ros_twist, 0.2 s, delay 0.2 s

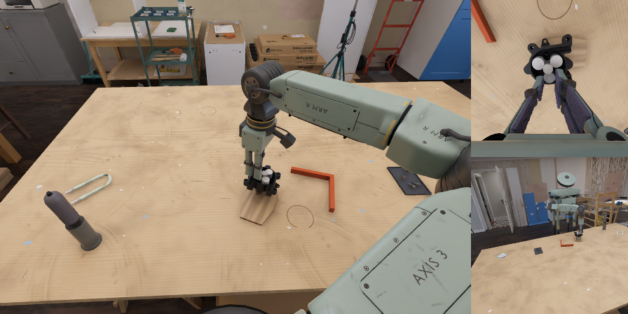R 673 -76 104, 0 0 -100, -84 54 0, 19. Base. Camera 239 -3 556, 73 -3 -68, -4 -100 0

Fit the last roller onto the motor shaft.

twist: {linear: {x: 0.000, y: -0.001, z: -0.005}, angular: {x: -0.01, y: -0.01, z: 0.00}}
gripper: {position: 0.034}
cmd_vel: {linear: {x: 0.000, y: 0.000}, angular: {z: 0.00}}
